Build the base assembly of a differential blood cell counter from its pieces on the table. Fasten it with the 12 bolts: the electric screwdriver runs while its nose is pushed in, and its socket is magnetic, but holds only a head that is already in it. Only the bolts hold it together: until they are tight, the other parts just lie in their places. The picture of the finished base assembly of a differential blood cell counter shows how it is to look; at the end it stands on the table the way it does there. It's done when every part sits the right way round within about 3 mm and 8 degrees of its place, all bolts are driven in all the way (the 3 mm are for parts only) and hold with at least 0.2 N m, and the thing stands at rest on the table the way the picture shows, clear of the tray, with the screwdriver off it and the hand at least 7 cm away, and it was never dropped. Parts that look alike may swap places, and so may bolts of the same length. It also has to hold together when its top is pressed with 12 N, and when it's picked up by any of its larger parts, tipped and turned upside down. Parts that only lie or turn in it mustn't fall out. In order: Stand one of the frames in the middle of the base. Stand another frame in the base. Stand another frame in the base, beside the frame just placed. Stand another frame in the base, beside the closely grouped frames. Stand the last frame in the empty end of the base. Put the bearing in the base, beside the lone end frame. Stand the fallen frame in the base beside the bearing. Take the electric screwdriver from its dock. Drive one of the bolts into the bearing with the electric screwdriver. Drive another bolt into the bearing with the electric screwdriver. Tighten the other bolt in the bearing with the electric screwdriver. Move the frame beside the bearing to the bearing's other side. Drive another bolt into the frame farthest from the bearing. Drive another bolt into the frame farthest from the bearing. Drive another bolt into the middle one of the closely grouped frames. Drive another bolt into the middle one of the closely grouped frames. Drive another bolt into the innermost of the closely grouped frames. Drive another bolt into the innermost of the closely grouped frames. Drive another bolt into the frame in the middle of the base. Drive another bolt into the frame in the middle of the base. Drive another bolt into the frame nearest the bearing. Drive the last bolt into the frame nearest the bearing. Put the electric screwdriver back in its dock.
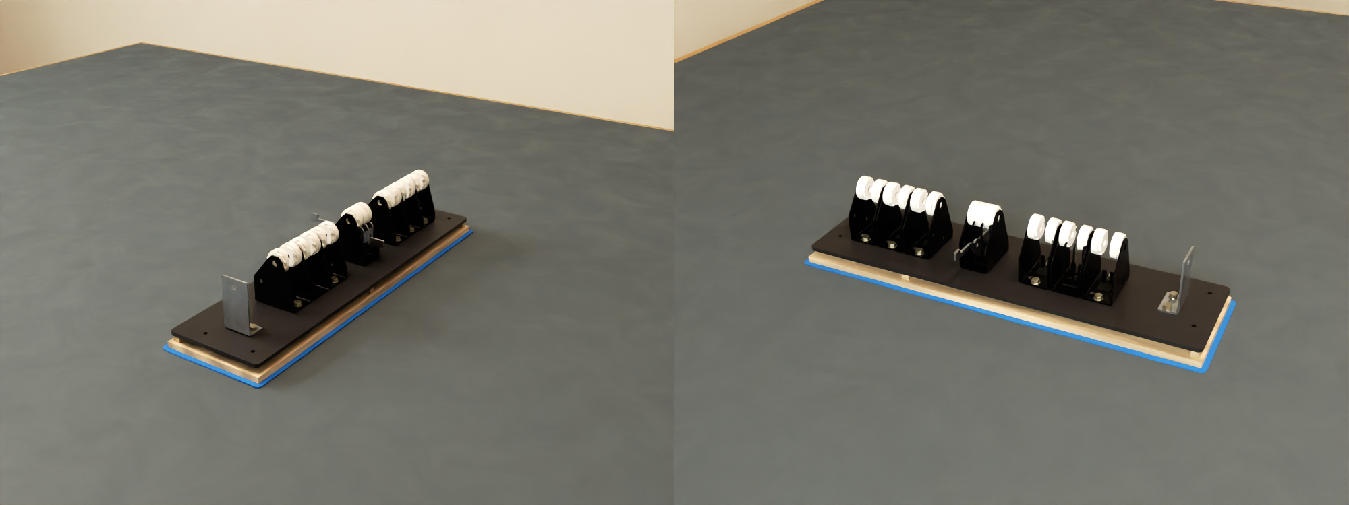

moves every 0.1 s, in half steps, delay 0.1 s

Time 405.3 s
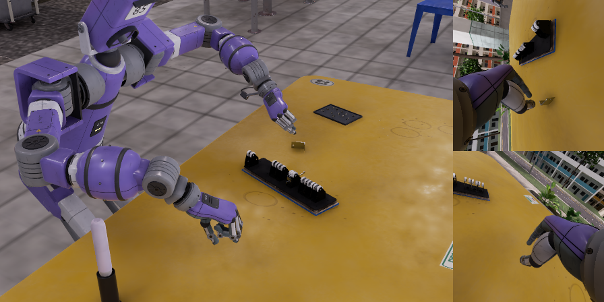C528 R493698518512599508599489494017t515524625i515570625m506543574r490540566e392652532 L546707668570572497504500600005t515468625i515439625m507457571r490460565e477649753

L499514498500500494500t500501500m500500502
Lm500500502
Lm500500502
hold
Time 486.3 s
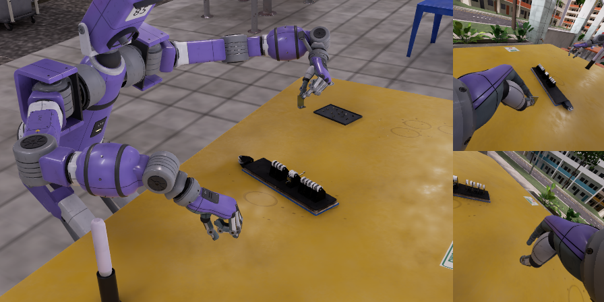C528 R494695522512599505599488497017t515524625i515570625m506543574r490540566e391651531 L556683683440570462446500584000t516459623i517447624m507455563r489457556e501656725

R505504600482484495500
R506506604482482495500e498492499
R507508608482482495500
R505510609480482495500
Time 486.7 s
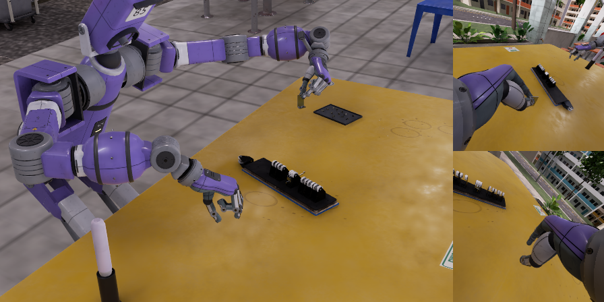C528 R495696542516599493598485511017t515524625i515570625m506543574r490540566e390650531 L556683683440570462446500584000t516459623i517447624m507455563r489457556e501657725

R505508607482482495500
R505512609480482495500
R507512608480482495500
R507510608480482495500e549504513
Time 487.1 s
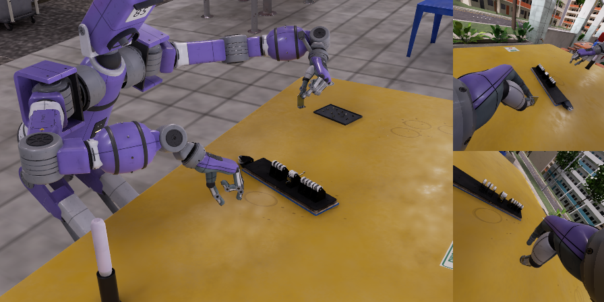C528 R497698567522596480595484527017t515524625i515570625m506543574r490540566e397651532 L556683683440570462446500584000t516459623i517447624m507455563r489457556e501657725

R505508607482482495500
R505508607482482495500
R505514607480482495500e572510526
R505510609480482495500
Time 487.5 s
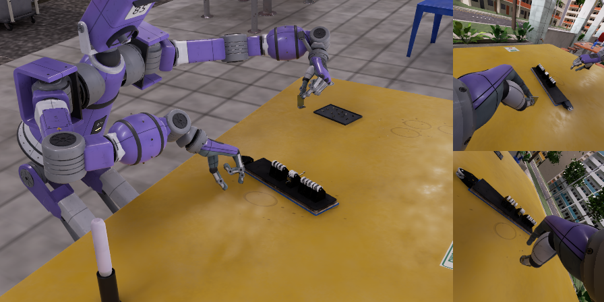C528 R498699586528592472591485539017t515524625i515570625m506543574r490540566e409653536 L556683683440570462446500584000t516459623i517447624m507455563r489457556e501656725

R505510607480484495500
R504508605480484495500
R506510604480482495500e582504556
R507510606482482495500
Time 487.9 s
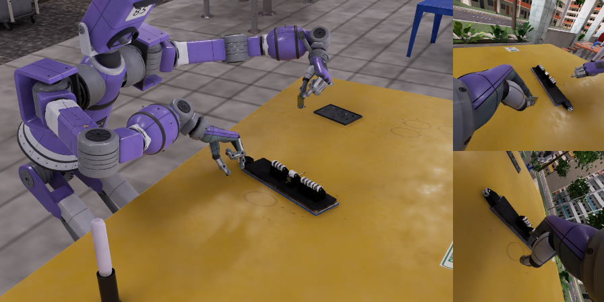C528 R500701608535586463585488552017t515524625i515570625m506543574r490540566e427655546 L556683683440570462446500584000t516459623i517447624m507455563r489457556e501656725

R506510604481482493500
R503510607479482493500e576502581
R504510605480482495500
R504508605480482495500
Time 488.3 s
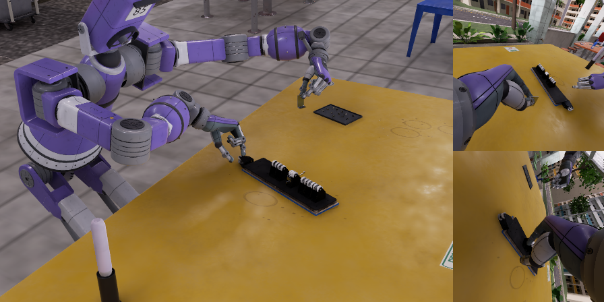C528 R501703629544578456577493563017t515524625i515570625m506543574r490540566e442655562 L556683683440570462446500584000t516459623i517447624m507455563r489457556e501656725

R504510603482482495500
R505510594482484495500e542522586
R506516567486488495500e523544560
R504522536e505554532
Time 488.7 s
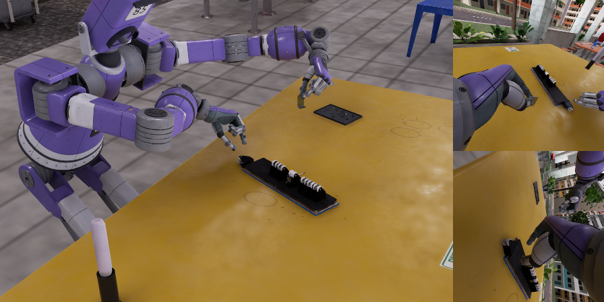C528 R503705648551571452570499572017t515524625i515570625m506543574r490540566e451660579 L556683684440570462446500584000t516459623i517447624m507455563r489457556e501656725

R501518512
hold
R500502500500498500500
hold
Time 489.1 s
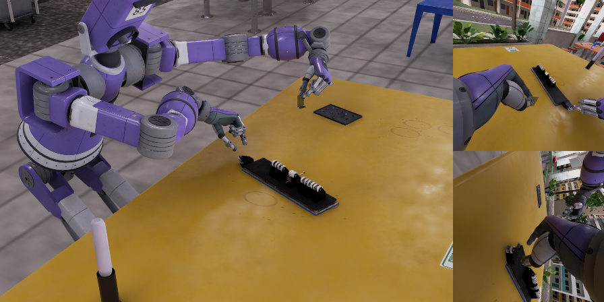C528 R503707649552571452569500573017t515524625i515570625m506543574r490540566e451664580 L556683683440570462446500584000t516459623i517447624m507455563r489457556e501656725

hold
Lt501493497
hold
hold
hold
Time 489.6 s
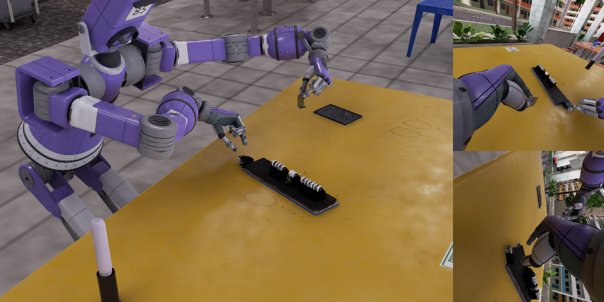C528 R503707649552571452569500573017t515524625i515570625m506543574r490540566e451664580 L556683683440570462446500584000t516459623i517447624m507455563r489457556e501656725

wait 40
Lt502493498
hold
hold
hold
hold
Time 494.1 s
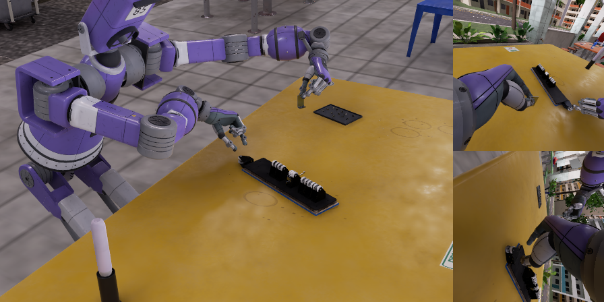C528 R503707649552571452569500573017t515524625i515570625m506543574r490540566e451664580 L556683683440570462446500584000t516459623i517447624m507455563r489457556e501656725

hold
hold
hold
hold
hold
hold
hold
hold
hold
hold
hold
hold
hold
hold
hold
hold
hold
Lt501492497
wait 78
Lt502493498
hold
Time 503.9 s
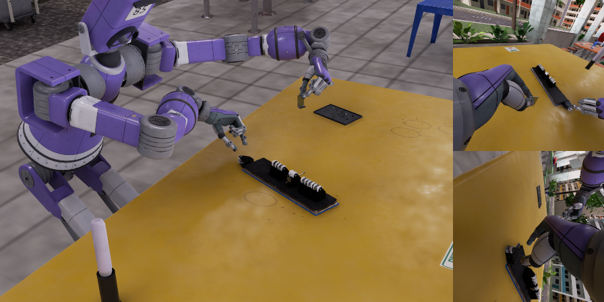C528 R503707649552571452569500573017t515524625i515570625m506543574r490540566e451664580 L556683683440570462446500584000t516459623i517447624m507455563r489457556e501656725

hold
hold
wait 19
R498506501e499516502
R497518503e493538504 Lt501492497
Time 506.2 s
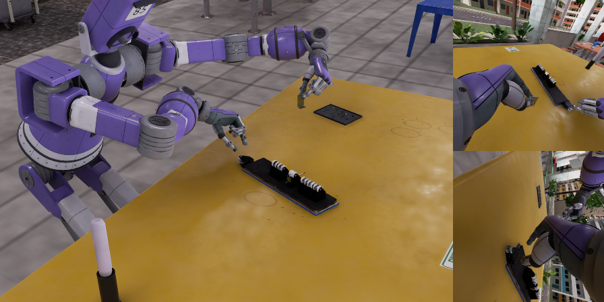C528 R503708649552571452569500573017t515524625i515570625m506543574r490540566e451665580 L556683683440570462446500584000t516459623i517447624m507455563r489457556e501656725

R496530501e487554504
R499534498e482556503
R501532496e482550501
R503522495e485536500
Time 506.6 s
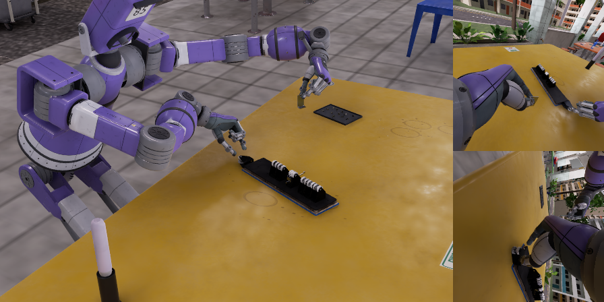C528 R502713649551571452569500573017t515524625i515570625m506543574r490540566e447676580 L556683683440570462446500584000t516459623i517447624m507455563r489457556e501656725

R505516495499500498500e487528499
R505514496e490526501
R503510497
R501506498
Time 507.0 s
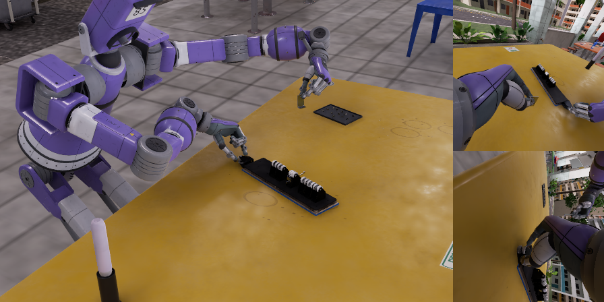C528 R503717648552570451569499573017t515524625i515570625m506543574r490540566e445681580 L556683683440570462446500584000t516459623i517447624m507455563r489457556e501656725

hold
hold
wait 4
Rt500504500i500498500
Rt500506500i500496500
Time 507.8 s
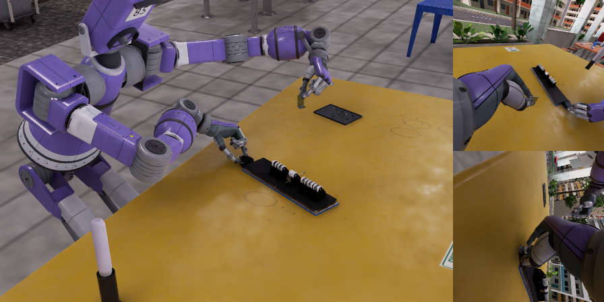C528 R503717648552570451569499573016t515525625i515569625m506543574r490540566e445681580 L556683683440570462446500584000t516459623i517447624m507455563r489457556e501656725

Rt500506500i500496500
Rt500505500i500496500
Rt500505500i500496500
Rt499505500i500496500
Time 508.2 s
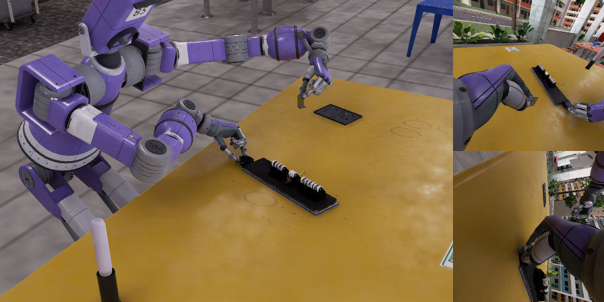C528 R503717648552570451569499573008t515532625i515565625m506543574r490540566e445681580 L556683683440570462446500584000t516459623i517447624m507455563r489457556e501656725

Rt499505500i500495500
Rt500503499i500497499
Rt501507497i501493498m500500498r500500498
Rt501509496i501492497m500500497r500500497
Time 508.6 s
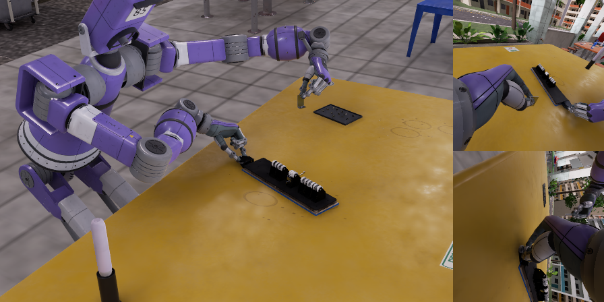C528 R503717648552570451569499573005t515534625i515563625m506544574r490540565e445681580 L556683683440570462446500584000t516459623i517447624m507455563r489457556e501656725

Rt501509497m500500497
Rt501509498i501491498m500500497r500500497
Rm500500497r500500497
Rm500500497
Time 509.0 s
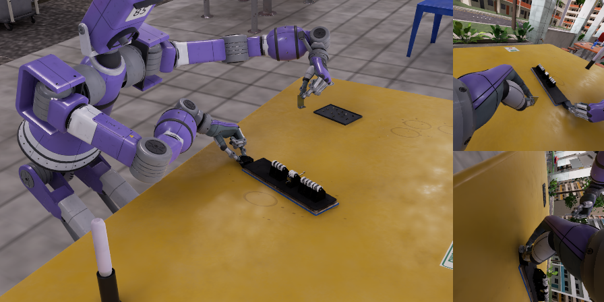C528 R503717648552570451569499573004t515534624i515563625m507544570r490540562e445681580 L556683683440570462446500584000t516459623i517447624m507455563r489457556e501656725

Rm500500497r500500497
Rm500500497
Rm500500497r500501497
Rm500500497
Rm500500497
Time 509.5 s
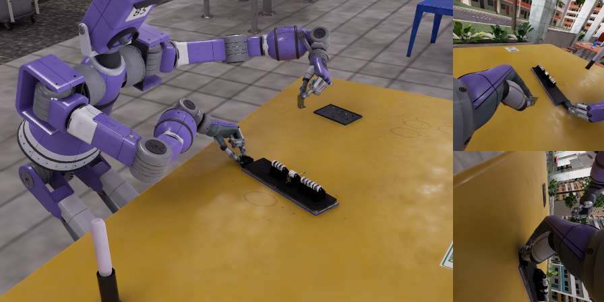C528 R503717648552570451569499573004t515534625i515563626m507544565r490541557e445681580 L556683683440570462446500584000t516459623i517447624m507455563r489457556e501656725

Rm500501498r500501499
hold
Rr500501499
Rr500501499
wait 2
R500494500e497506503
R500480500e495508504
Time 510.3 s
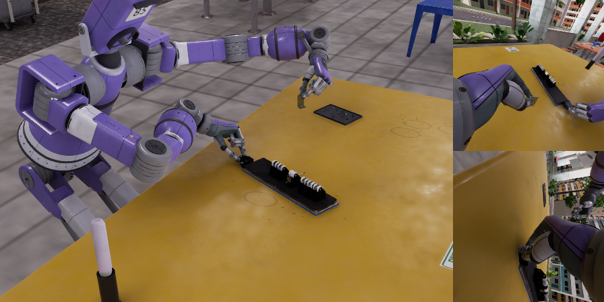C528 R503716648552570451569500573005t515534625i515563626m507545563r490543555e445681580 L556683683440570462446500584000t516459623i517447624m507455563r489457556e501656725

R500464494505502505500
R500448479520502513500
R502438462535504521500
R503442451545506529500
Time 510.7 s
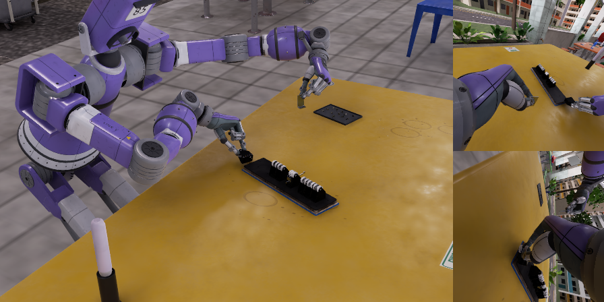C528 R503708645545580460570496571005t515534625i515563626m507545563r490543555e443680575 L556683683440570462446500584000t516459623i517447624m507455563r489457556e501656725

R503452443553506535500
R504464439556506536500
R504476439555506535500
R502486441555506535500e454524461
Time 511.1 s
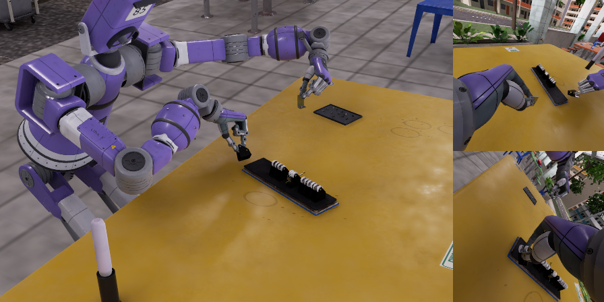C528 R503700634522597493575488565005t515534625i515563626m507545563r490543555e434681563 L556683683440570462446500584000t516459623i517447624m507455563r489457556e501656725

R502494439556506536500
R504498439556506536500
R504504441555506535500
R502516441556506536500
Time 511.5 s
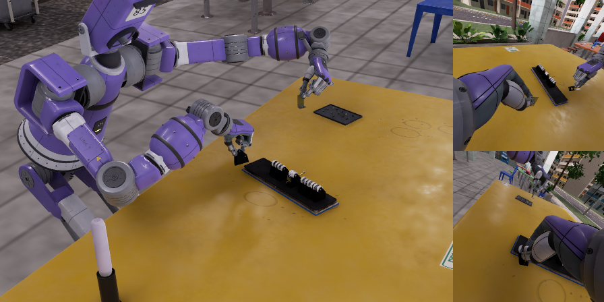C528 R502700623498595532581483555005t515534625i515563626m507545563r490543555e425686557 L556683683440570462446500584000t516459623i517447624m507455563r489457556e501656725

R502526446553504535500
R502536446553504533500
R500540456542504526500
R498542471526504518500
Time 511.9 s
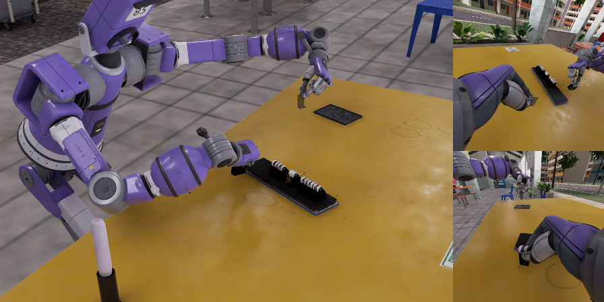C528 R502706613480575564587483547005t515534625i515563626m507545563r490543555e421693559 L556683683440570462446500584000t516459623i517447624m507455563r489457556e501656725

R499534488511502509500
hold
R500506500
hold
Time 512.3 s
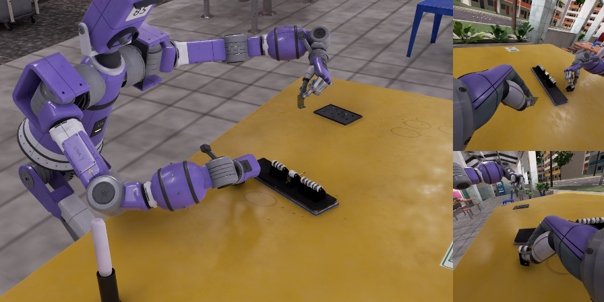C528 R502710612478570568588485545005t515534625i515563626m507545563r490543555e420695560 L556683683440570462446500584000t516459623i517447624m507455563r489457556e501656725

hold
hold
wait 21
R500500500502500499500
R500504500506500498500
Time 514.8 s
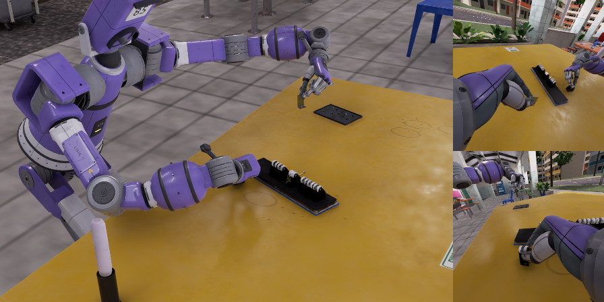C528 R502710612478570568588484545005t515534625i515563626m507545563r490543555e420695560 L556683683440570462446500584000t516459623i517447624m507455563r489457556e501656725

R499508498508500500500
R499510498508500500500
R499512498506500500500
R498510499
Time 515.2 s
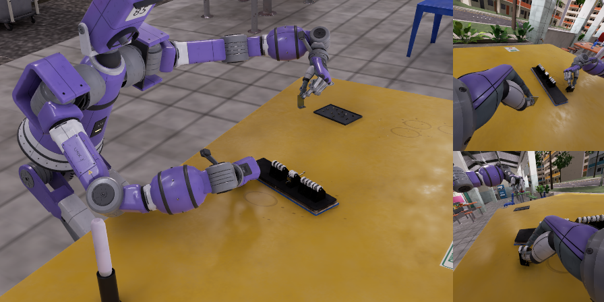C528 R501712611478567571588482544005t515534625i515563626m507545563r490543555e419697561 L556683683440570462446500584000t516459623i517447624m507455563r489457556e501656725

R498506501502500499500t502508498
R500504500
Ri501491497
R500504500t500509497
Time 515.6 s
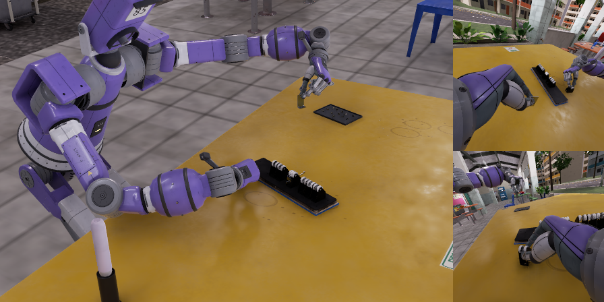C528 R501713611478566572588481544005t516534625i515562625m507545563r490543555e419697561 L556683683440570462446500584000t516459623i517447624m507455563r489457556e501656725

hold
R500500500
hold
Rt500509498
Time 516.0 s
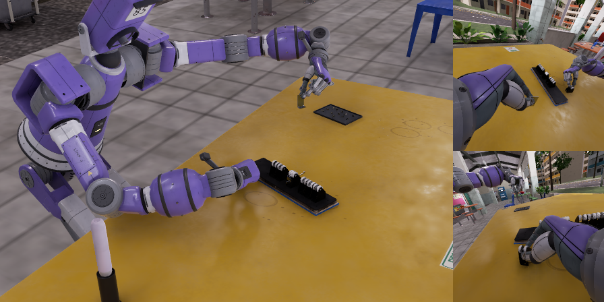C528 R501713611478566572588481544005t516534624i515562625m507545563r490543555e419698561 L556683683440570462446500584000t516459623i517447624m507455563r489457556e501656725

hold
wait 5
Rt500508498i501493498
Rt500504499i500497499
Rt500499500i500501500
